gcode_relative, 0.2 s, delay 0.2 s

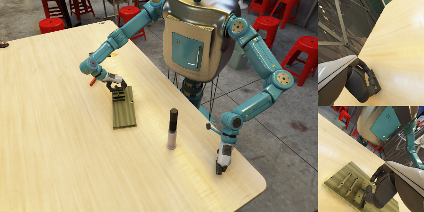R 512 -190 66, -4 5 -100, -72 69 7, 5, tips 18 32 106, 18 62 108, 6 43 74. L 547 455 0, 0 1 -100, -88 -48 0, 0, tips 18 -35 106, 19 -54 108, 7 -45 63. Base. Camera 1066 528 833, -56 -43 -71, -62 79 1

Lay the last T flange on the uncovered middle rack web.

T1 G91 G1 X0.0 Y0.0 Z0.0 A0.0 B0.0 C0.0 S5.6
T2 G91 G1 X0.5 Y-0.9 Z29.7 A0.0 B0.0 C0.0 S0.5
